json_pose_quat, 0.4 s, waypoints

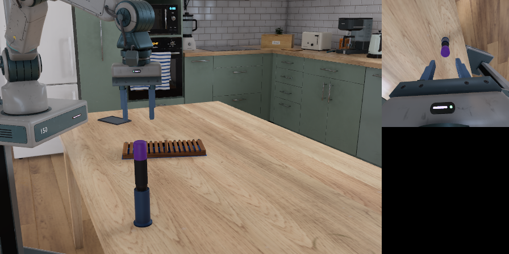R 610 -295 286, -1 2 -100, -92 -39 0, 50. Base. Camera 990 -1156 513, -27 93 -27, 96 28 0
{"arm": {"position": [0.610, -0.295, 0.286], "rotation": [0.009, -0.834, 0.551, 0.009], "gripper": 0.050}, "base": [0.000, 0.000, 0.000]}

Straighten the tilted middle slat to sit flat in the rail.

{"arm": {"position": [0.608, -0.285, 0.283], "rotation": [0.009, -0.822, 0.569, 0.009], "gripper": 0.053}}
